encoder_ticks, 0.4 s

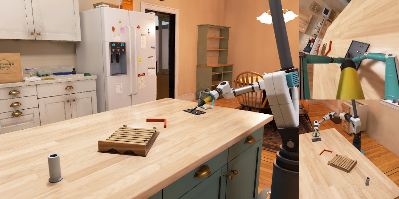R joints 85 69 -90 89 -29 42 -87, 691 -194 33, 35 81 -47, -18 -44 -88, 20, tips 0 -17 166, 15 7 166, -14 7 166. Torso joints 165. Base. Camera -233 1284 446, 68 -71 -20, -72 -69 -1
3018,2832,1022,3066,1713,2529,1057,20,0,-17,166,15,7,166,-14,7,166,165,0,0,2048

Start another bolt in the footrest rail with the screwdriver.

3027,2830,1019,3067,1703,2529,1072,5,0,5,151,-10,-12,144,4,-3,152,165,0,0,2048
